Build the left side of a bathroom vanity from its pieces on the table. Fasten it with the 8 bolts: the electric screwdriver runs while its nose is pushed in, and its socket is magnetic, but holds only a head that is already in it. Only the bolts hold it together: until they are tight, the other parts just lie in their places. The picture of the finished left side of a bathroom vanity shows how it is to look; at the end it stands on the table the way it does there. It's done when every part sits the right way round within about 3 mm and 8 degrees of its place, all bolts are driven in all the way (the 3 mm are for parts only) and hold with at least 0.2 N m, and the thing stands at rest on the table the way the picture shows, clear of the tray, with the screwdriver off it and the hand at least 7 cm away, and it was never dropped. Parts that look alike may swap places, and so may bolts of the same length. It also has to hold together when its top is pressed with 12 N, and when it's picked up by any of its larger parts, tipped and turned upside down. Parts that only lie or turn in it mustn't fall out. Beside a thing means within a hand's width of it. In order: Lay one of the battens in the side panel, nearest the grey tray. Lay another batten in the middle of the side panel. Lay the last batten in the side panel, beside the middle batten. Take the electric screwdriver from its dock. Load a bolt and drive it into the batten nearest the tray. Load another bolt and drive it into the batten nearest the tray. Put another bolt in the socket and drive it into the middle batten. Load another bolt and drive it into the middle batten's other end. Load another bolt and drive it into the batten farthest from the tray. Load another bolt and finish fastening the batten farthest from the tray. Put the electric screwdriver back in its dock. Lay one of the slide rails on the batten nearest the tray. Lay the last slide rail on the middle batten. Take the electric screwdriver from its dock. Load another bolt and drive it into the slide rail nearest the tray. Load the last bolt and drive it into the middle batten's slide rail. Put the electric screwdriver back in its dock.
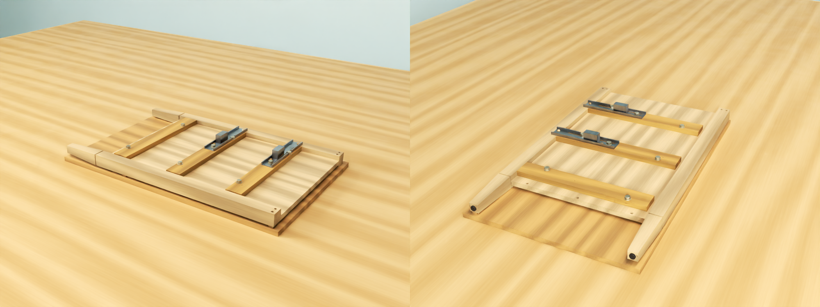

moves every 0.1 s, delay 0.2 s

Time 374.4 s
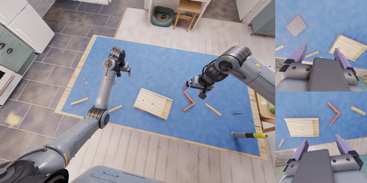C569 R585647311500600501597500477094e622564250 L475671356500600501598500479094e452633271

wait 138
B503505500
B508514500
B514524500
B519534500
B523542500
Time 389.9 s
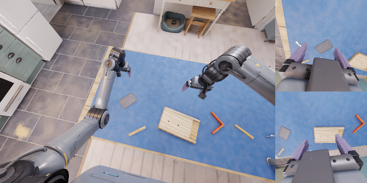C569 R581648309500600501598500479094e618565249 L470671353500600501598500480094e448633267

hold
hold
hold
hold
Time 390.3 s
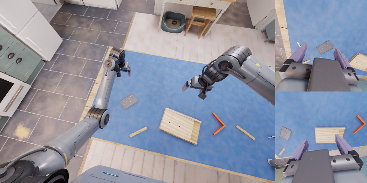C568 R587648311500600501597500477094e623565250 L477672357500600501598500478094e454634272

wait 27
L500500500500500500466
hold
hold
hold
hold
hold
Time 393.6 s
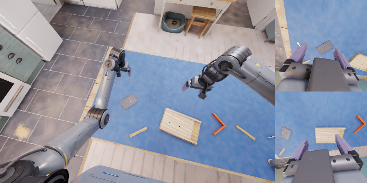C568 R587648311500600501597500477094e623565250 L477672357500600501598500478094e454634272

hold
hold
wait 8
L500500503502500501500
L500499508505501502500
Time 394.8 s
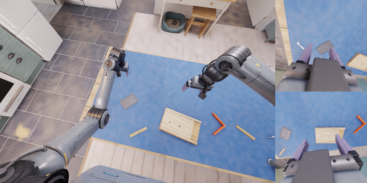C568 R587648311500600501597500477094e623565250 L477672357500600501598500478060e454634272

L500498513508503503500
L501498518511504503500
L503498521514505503500
L506498522516507504500
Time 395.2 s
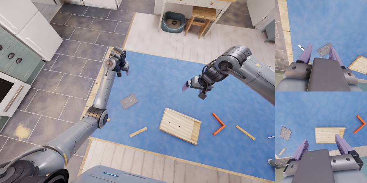C568 R587648311500600501597500477094e623565250 L477671360498600508597504476060e451634272

L509500521517509503500
L512503519517511502500e474498505
L517508513516514501500
L521510508515519500500e469495506
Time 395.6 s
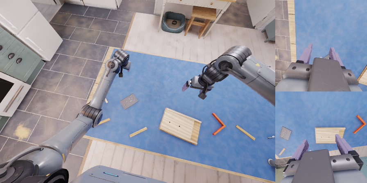C568 R587648311500600501597500477094e623565250 L480670370495595531594516469060e443634274

L526512501513524499500e467491509
L526513495509529499500e468487511
L523519484504531499500e469485512
L514529471499531500500e467483511
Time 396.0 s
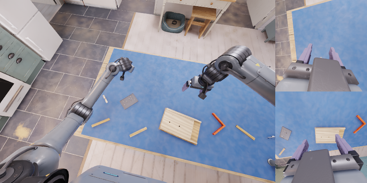C568 R587648311500600501597500477094e623565250 L489674374506585552582526449060e430631277

L501539458493530500500e466482509
L486545447487528501500e466480506
L470547437482524502500e466479505
L456544431478520502500e467478503
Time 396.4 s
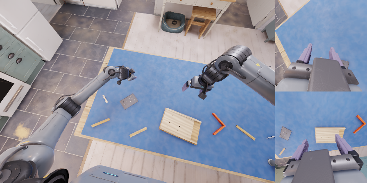C568 R587648311500600501597500477094e623565250 L496687362528585544550526418060e416624282

L444539427475516503500e468479501
L436531426473511504500e471479499
L432522427472507504500e473480498
L433512431473503504500e476481497
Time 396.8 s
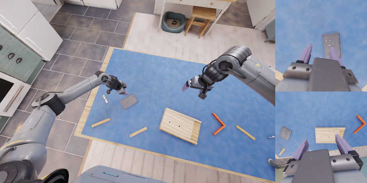C568 R587648311500600501597500477094e623565250 L477706333533594506521499402060e401615283

L437504435474500505500e479483496
L444497441476498505500e482485496
L452492450479497504500e485487496
L460490459482496504500
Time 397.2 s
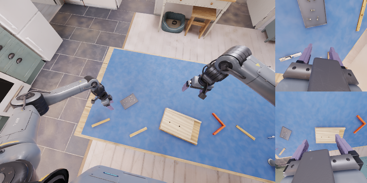C568 R587648311500600501597500477094e623565250 L448713302526591467518462409060e390607282

L470491469486497503500e491492497
L480493477490498502500
L489495487494498501500
L495498494497499501500
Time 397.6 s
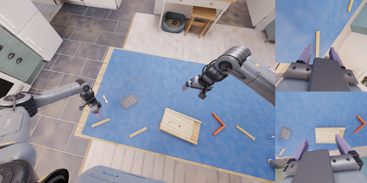C568 R587648311500600501597500477094e623565250 L430710284523580445525441423060e383602279

hold
hold
hold
hold
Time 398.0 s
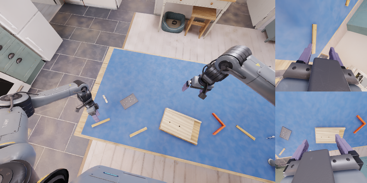C568 R587648311500600501597500477094e623565250 L427709280523578441527437427060e382601279

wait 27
L500501499502500501503
L500504498505500503500
L500509496510500506490
L500514494516500509500
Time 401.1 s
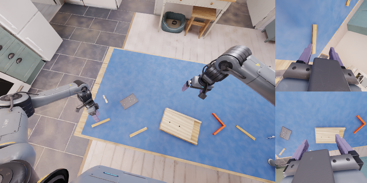C568 R587648311500600501597500477094e623565250 L427709280523578442528438427060e382601278

L499517492521500511482
L499517491523500513500
L500517492523500513473e493500490
L500516493522500511500
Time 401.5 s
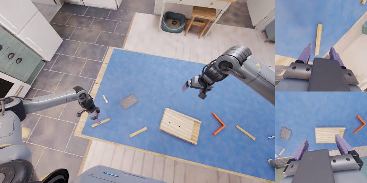C568 R587648311500600501597500477094e623565250 L426714278512592462534460415063e376599273

L499515494517500509500
L498516494511500506500
L499516497506500503500
L498516499
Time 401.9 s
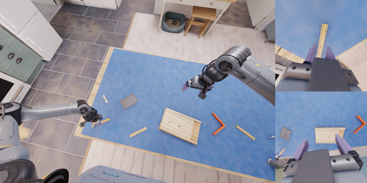C568 R587648311500600501597500477094e623565250 L426722274495600492538494408036e374602269

L499513500500500500503
L499509500
L500505500500501500464
hold
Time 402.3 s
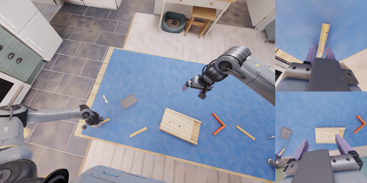C568 R587648311500600501597500477094e623565250 L425728273493600497539500408036e376606268

hold
L499500500
hold
hold
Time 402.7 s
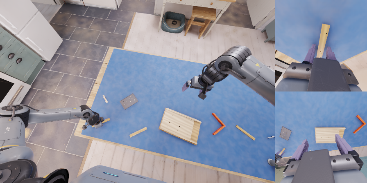C568 R587648311500600501597500477094e623565250 L425730273493600497538500407039e377606268

hold
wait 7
L500497500
L500492500
L500484500
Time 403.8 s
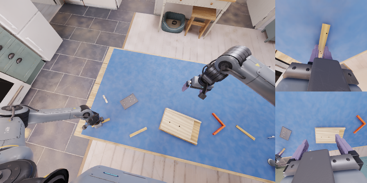C568 R587648311500600501597500477094e623565250 L425730273493600497538500407020e377606268

L500474500
L500468500
L500466500
L501470500
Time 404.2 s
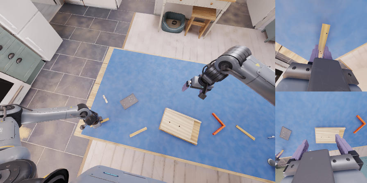C568 R587648311500600501597500477094e623565250 L425720273493600497538500407020e374602268

L500479500
L500488500
L500495500
hold
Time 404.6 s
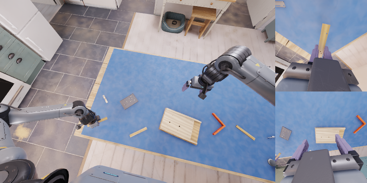C568 R587648311500600501597500477094e623565250 L425709273493600497538500407020e370596266

L500500500
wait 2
B500497500
B502489500
B504478500
B506467500
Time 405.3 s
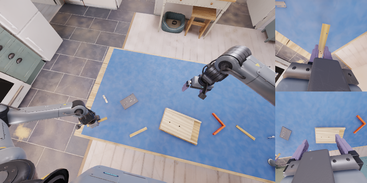C568 R587648311500600501597500477094e623565250 L425708273493600497538500407020e370595266

B508457500
B510449499
B510443499
B511439500
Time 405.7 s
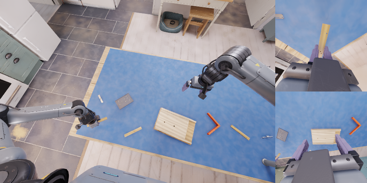C569 R584654309500600501598500478094e621570249 L423714269493600497539500408020e367601261

B512438500
B511438499
B511441499
B510445500
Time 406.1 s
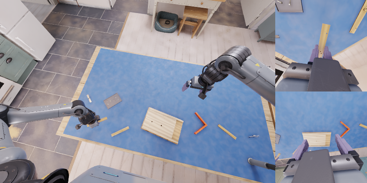C569 R588652309500600501598500478094e625569249 L427712270493600497539500408020e371599262

B509452500
B507461500
B505470500
B504481500
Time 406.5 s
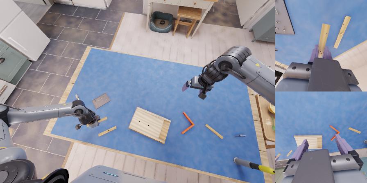C569 R585649310500600501598500479094e622566250 L424709269493600497540500408020e368596261

B502492500
hold
hold
hold
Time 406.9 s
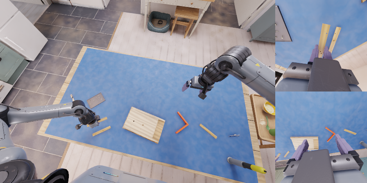C569 R581649304500600501597500477094e616566243 L419710266493600497538500407020e362597259

hold
hold
hold
hold
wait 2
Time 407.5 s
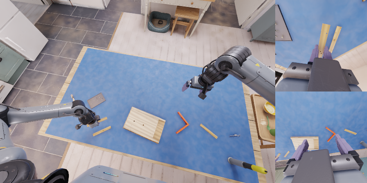C569 R584648308500600501598500478094e620565248 L422709269493600497539500408020e366596261

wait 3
L504501500500499500500
L511502500500496500500
L523503501501493500500
L536504502502489499500
L545505503502487499500
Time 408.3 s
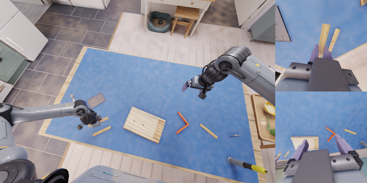C569 R584648308500600501598500478094e620565248 L426709269493600497543500410020e368597262

L548506504501486499500
L549507505501485499500
L549506504501485499500e538524516
L549506504502485499500
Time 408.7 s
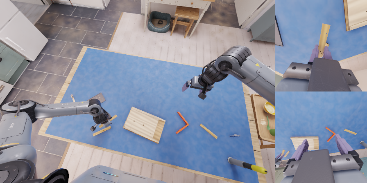C569 R584648308500600501598500478094e620565248 L445712270495600498560501420020e379608269

L549506504502485499500
L549506503501485498500
L548505504501485498500e540517507
L547506504501485499500
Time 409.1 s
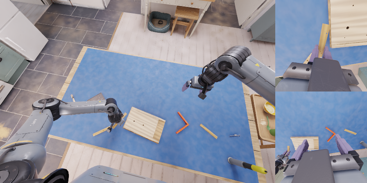C569 R584648308500600501598500478094e620565248 L467715272497600499577501437020e397619274

L547507504501485498500
L539510502501488498500
L526514502501492499500
L515515502500495500500
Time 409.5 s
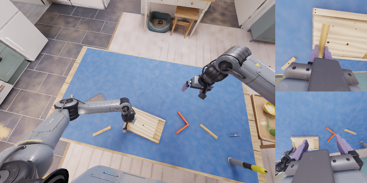C569 R584648308500600501598500478094e620565248 L488718273500600500590500456020e415626276

L506513501
L502509500
hold
hold
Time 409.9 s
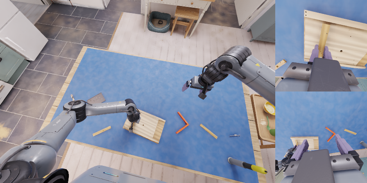C569 R584648308500600501598500478094e620565248 L494724274500600500592500461020e423630274

hold
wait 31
L500501500
L501503500
L501504499
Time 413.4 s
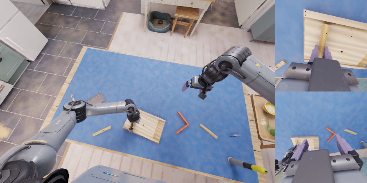C569 R584648308500600501598500478094e620565248 L494724274500600500592500461020e423630274

L500504500
L500503500
L500503500
L500502500
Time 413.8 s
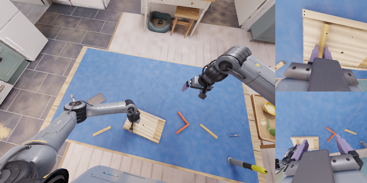C569 R584648308500600501598500478094e620565248 L494726274500600500592500461020e423630274

L499502500
hold
L500502499
L501502499
hold
L501501501
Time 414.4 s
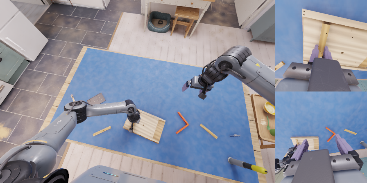C569 R584648308500600501598500478094e620565248 L494726274500600500592500461020e424630274

hold
L500501501
L499502500
hold
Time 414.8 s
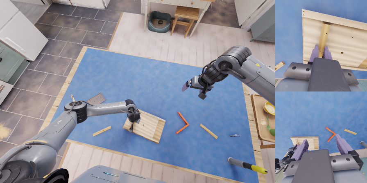C569 R584648308500600501598500478094e620565248 L494726274500600500592500461020e424630274

L500503500
hold
hold
hold
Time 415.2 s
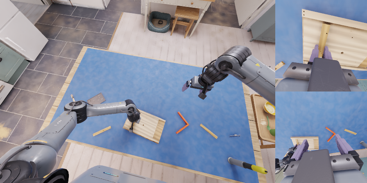C569 R584648308500600501598500478094e620565248 L494726274500600500592500461020e424630274

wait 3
L500502500
L500501499
L499501498
hold
L501501499
L502501500
L502500501
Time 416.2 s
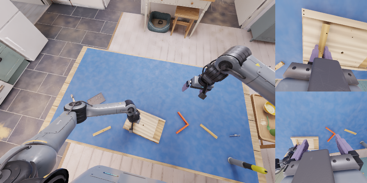C569 R584648308500600501598500478094e620565248 L494726273500600500592500461020e423631273

L501500502e502497504
L500500502
L498500502
L497500501
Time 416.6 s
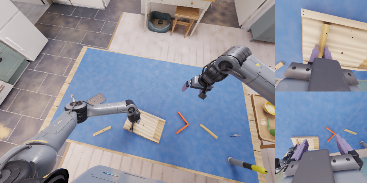C569 R584648308500600501598500478094e620565248 L494727274500600500592500461020e424630274

L497500500
L499501500
L500502500
hold
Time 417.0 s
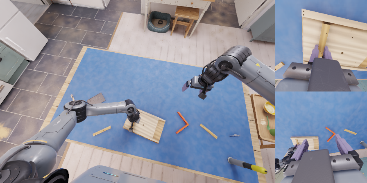C569 R584648308500600501598500478094e620565248 L494727274501600500592499461020e423630274

hold
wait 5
L500501500
hold
L500502499
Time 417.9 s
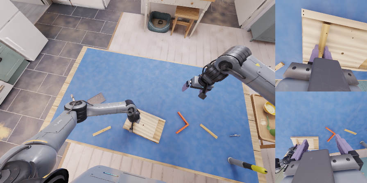C569 R584648308500600501598500478094e620565248 L494727274500600500592500461020e424630274

L499502499
L499502500
L500501500
L500501499
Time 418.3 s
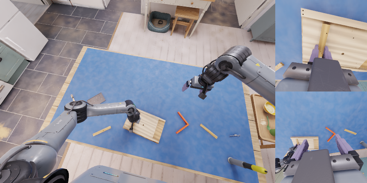C569 R584648308500600501598500478094e620565248 L494728274500600500592500461020e424630274

hold
L500502500
hold
hold
hold
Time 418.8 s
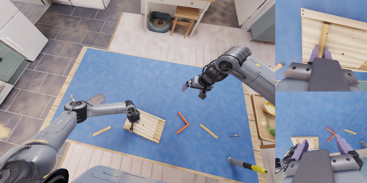C569 R584648308500600501598500478094e620565248 L494728274500600500592500461020e424630274

hold
hold
L499502500500501501515
L499502500500501501512
L500502500499500500500
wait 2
